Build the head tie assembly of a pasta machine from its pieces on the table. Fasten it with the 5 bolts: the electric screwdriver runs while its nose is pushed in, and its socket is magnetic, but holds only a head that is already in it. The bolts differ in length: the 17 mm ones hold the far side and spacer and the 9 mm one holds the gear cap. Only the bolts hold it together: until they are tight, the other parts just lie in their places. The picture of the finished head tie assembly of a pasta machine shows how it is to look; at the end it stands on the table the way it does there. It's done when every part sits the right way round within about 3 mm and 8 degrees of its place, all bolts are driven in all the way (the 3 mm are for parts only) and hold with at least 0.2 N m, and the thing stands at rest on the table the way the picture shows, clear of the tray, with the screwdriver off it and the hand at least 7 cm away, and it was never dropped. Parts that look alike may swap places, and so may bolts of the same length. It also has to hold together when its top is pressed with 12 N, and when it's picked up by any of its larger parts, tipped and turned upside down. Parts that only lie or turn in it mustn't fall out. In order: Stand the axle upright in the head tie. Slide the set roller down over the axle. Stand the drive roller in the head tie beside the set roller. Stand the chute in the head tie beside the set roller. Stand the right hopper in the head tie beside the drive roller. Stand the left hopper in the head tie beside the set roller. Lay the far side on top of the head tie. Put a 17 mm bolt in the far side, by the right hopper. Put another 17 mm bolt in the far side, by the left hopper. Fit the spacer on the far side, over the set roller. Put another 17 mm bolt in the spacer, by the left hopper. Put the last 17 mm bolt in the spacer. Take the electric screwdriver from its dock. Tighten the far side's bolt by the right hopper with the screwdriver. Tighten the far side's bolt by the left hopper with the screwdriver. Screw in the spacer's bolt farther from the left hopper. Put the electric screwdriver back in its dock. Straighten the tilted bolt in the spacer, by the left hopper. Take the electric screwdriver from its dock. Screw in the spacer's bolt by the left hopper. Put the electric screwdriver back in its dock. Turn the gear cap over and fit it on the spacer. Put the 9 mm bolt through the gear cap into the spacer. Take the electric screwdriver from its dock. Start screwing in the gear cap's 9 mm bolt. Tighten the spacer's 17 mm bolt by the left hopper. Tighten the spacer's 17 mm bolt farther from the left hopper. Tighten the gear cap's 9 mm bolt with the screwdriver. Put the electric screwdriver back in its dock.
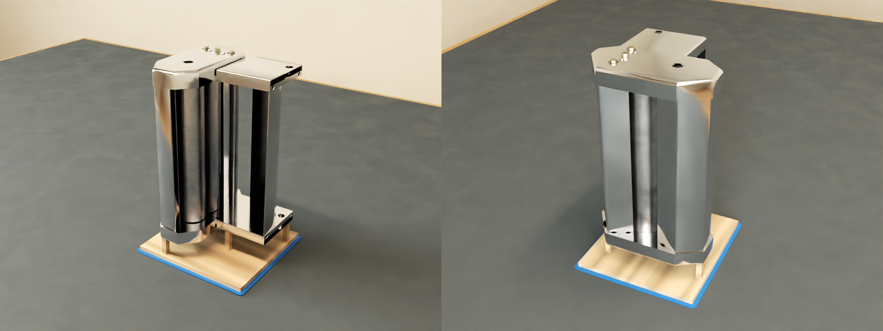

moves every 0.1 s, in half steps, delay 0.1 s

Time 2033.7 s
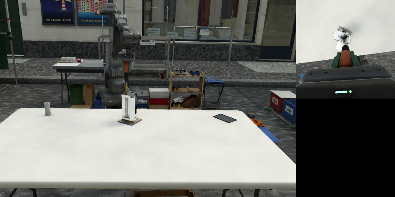C518 R466596701500600501400500503030e446514788

R491484483
R495502488
R498508496498500498500
R498504500
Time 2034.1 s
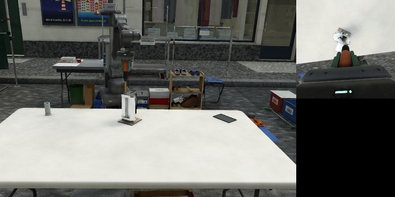C518 R465595698500600501400500503030e446515786

hold
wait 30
R498500502
hold
R498502502
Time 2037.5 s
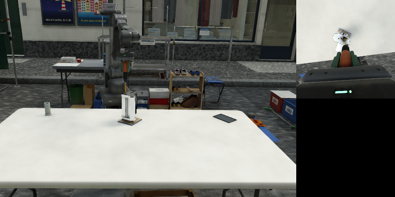C518 R465595698500600501400500503030e446515786

R500502502
R500502502
R500498502
hold
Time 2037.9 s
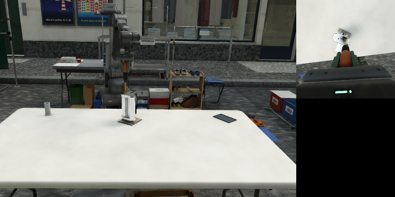C518 R465596698500600501400500503030e446515786

hold
hold
hold
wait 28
R498500502502500500500
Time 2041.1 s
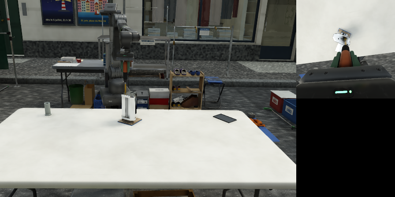C518 R465596698500600501400500503030e446515786

R498504502
R498508502
hold
R498506502
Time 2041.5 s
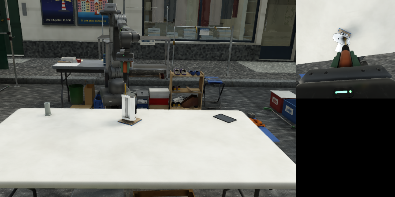C518 R465597698501600501400501503030e446515785

R500508502
hold
R500506502
R500508502
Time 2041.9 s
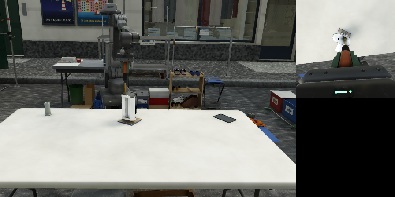C518 R465597698500600501400500503030e446515785

hold
hold
R500508504
hold
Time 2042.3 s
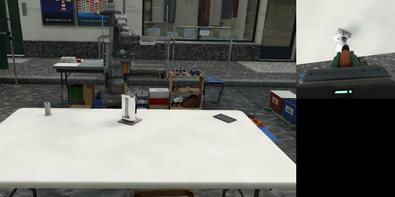C518 R465598698500600501400500503030e446515785

R498508504
R496508504
R496508502
R496506500502500502500
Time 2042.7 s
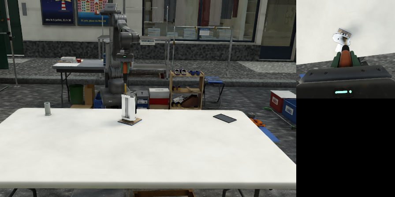C518 R464598698501600501400501503030e446515785

R498508498
hold
R502508500
hold
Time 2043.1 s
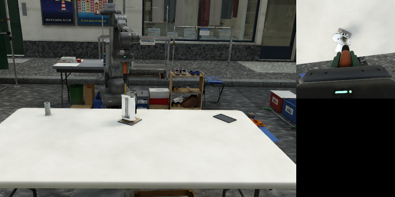C518 R465598698501600501400501503030e447515784

R502508502
R500508504
R498508504
hold
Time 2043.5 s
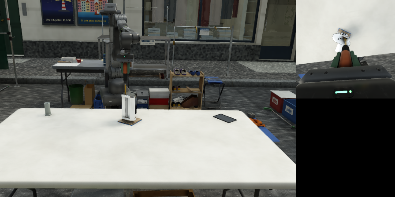C518 R465598698500600501400500502030e447515785

hold
R498508502
hold
hold
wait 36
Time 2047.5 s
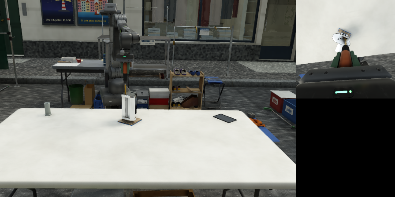C518 R465598698500600501400500503030e446515785

hold
hold
hold
hold
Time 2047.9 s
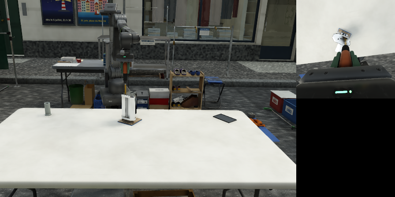C518 R465598698500600501400500503030e446515785

hold
hold
hold
hold
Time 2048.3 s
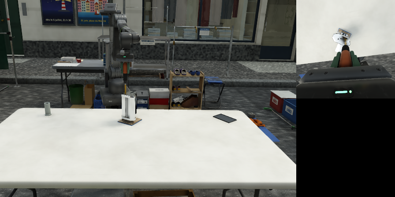C518 R465598698500600501400500503030e446515785

hold
hold
hold
hold
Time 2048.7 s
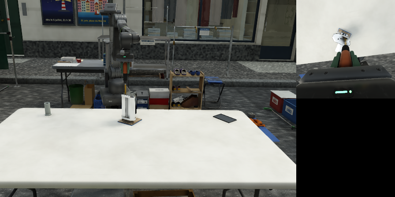C518 R465598698500600501400500503030e446515785

hold
hold
hold
hold
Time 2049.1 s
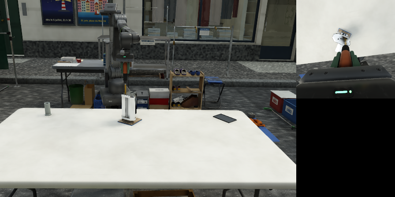C518 R465598698500600501400500503030e446515785

hold
hold
hold
hold
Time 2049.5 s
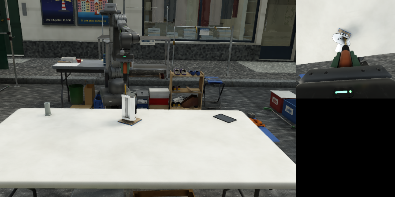C518 R465598698500600501400500503030e446515785

hold
hold
hold
hold
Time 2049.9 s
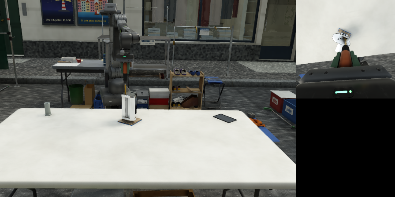C518 R465598698500600501400500503030e446515785

hold
hold
hold
hold
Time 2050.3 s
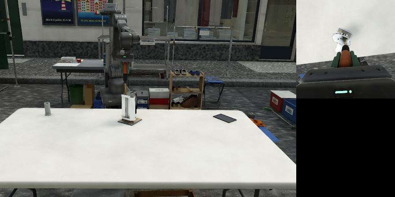C518 R465598698500600501400500503030e446515785

hold
hold
hold
hold
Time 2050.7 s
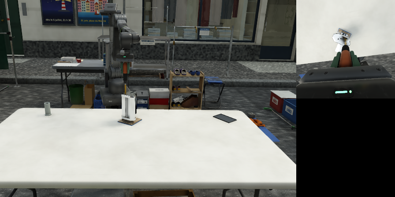C518 R465598698500600501400500503030e446515785

hold
hold
hold
hold
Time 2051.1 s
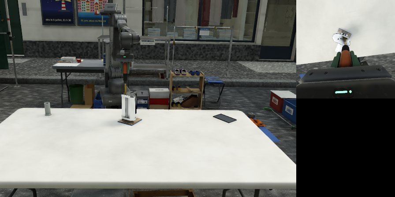C518 R465598698500600501400500503030e446515785

hold
hold
hold
hold
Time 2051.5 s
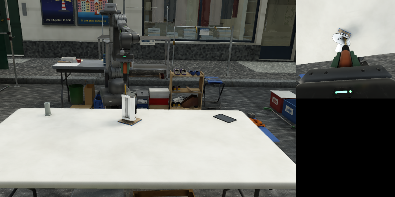C518 R465598698500600501400500503030e446515785

hold
hold
hold
hold
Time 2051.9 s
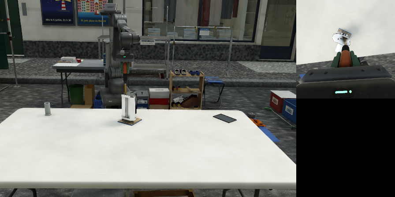C518 R465598698500600501400500503030e446515785

hold
hold
hold
hold
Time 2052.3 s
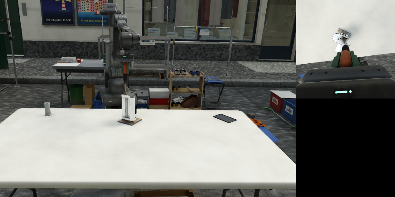C518 R465598698500600501400500503030e446515785

hold
hold
hold
hold
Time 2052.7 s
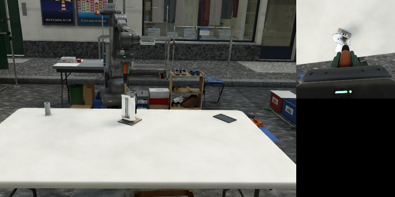C518 R465598698500600501400500503030e446515785

hold
hold
hold
hold
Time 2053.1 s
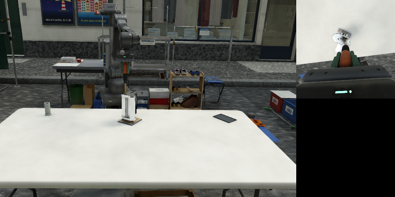C518 R465598698500600501400500503030e446515785

hold
hold
hold
hold
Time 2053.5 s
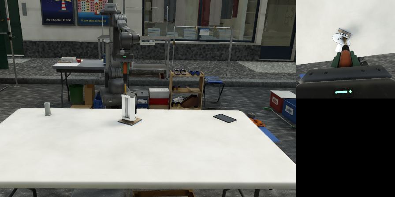C518 R465598698500600501400500503030e446515785

hold
hold
hold
hold
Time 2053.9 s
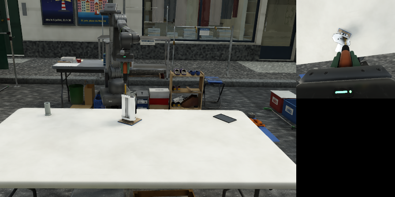C518 R465598698500600501400500503030e446515785

hold
hold
hold
hold
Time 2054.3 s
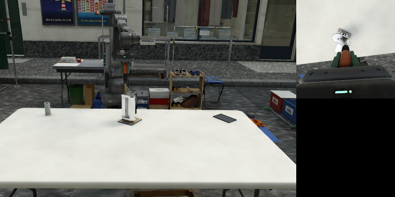C518 R465598698500600501400500503030e446515785

hold
hold
hold
hold
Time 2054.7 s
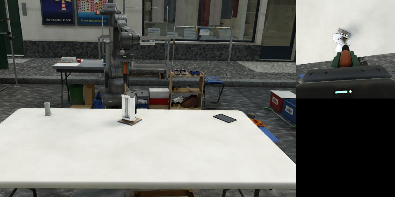C518 R465598698500600501400500503030e446515785

hold
hold
hold
hold
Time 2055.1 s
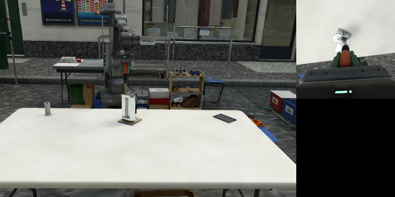C518 R465598698500600501400500503030e446515785

hold
hold
hold
hold
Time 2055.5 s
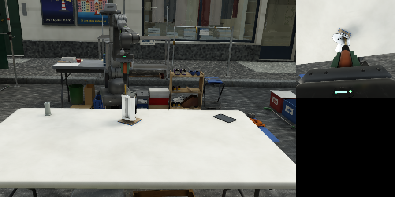C518 R465598698500600501400500503030e446515785

hold
hold
hold
hold
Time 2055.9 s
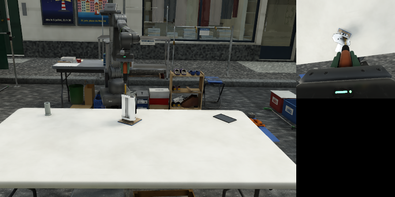C518 R465598698500600501400500503030e446515785

hold
hold
hold
hold
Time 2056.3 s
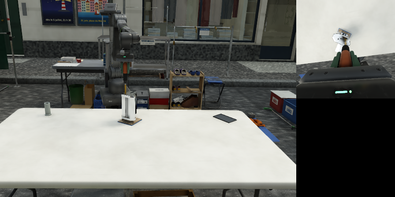C518 R465598698500600501400500503030e446515785

hold
hold
hold
hold
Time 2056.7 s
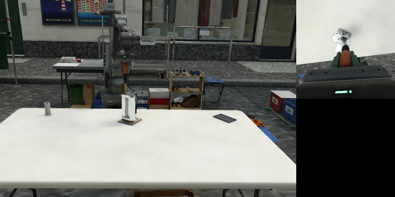C518 R465598698500600501400500503030e446515785

hold
hold
hold
hold
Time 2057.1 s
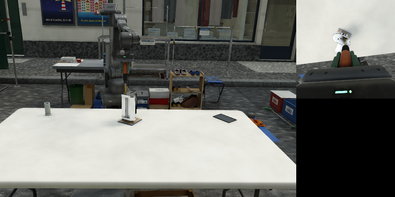C518 R465598698500600501400500503030e446515785

hold
hold
hold
hold
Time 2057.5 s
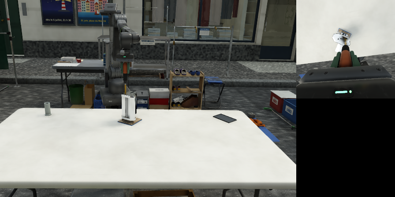C518 R465598698500600501400500503030e446515785

hold
hold
hold
hold
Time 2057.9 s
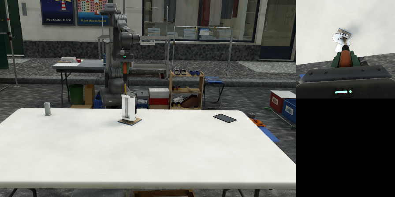C518 R465598698500600501400500503030e446515785

hold
hold
hold
hold
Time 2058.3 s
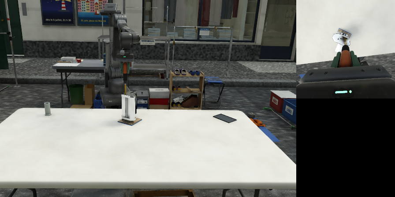C518 R465598698500600501400500503030e446515785

hold
hold
hold
hold
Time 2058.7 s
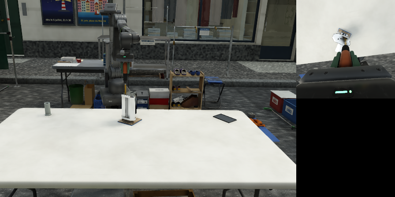C518 R465598698500600501400500503030e446515785

hold
hold
hold
hold
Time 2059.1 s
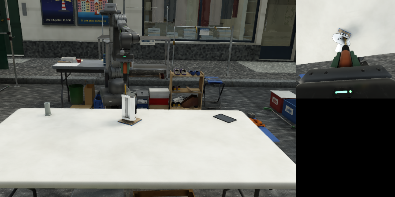C518 R465598698500600501400500503030e446515785

hold
hold
hold
hold
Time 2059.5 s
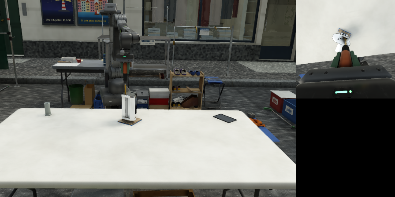C518 R465598698500600501400500503030e446515785

hold
hold
hold
hold
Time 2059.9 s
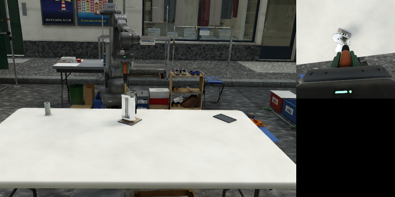C518 R465598698500600501400500503030e446515785

hold
hold
hold
hold
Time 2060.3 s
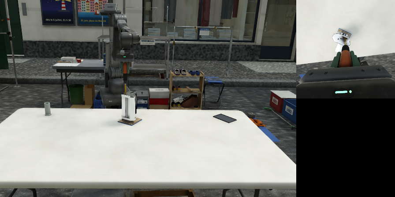C518 R465598698500600501400500503030e446515785

hold
hold
hold
hold
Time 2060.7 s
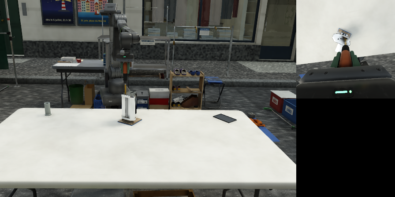C518 R465598698500600501400500503030e446515785

hold
hold
hold
hold
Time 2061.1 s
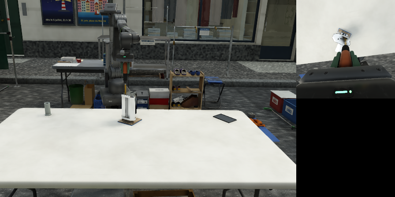C518 R465598698500600501400500503030e446515785

hold
hold
hold
hold
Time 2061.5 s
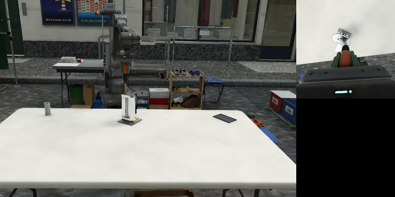C518 R465598698500600501400500503030e446515785

hold
hold
hold
hold
